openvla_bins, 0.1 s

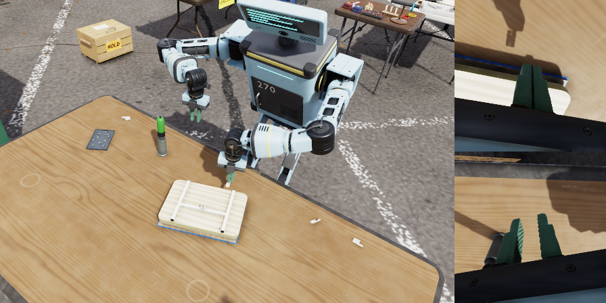R -143 -150 1588, -7 75 65, 94 28 -22, 20. L 14 113 1441, -7 75 65, 97 19 -12, 1. Base. Camera 1094, 7 -75 -65

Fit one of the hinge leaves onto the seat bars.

128 128 128 128 128 128 47 127 130 127 128 128 128 0 128 128 128
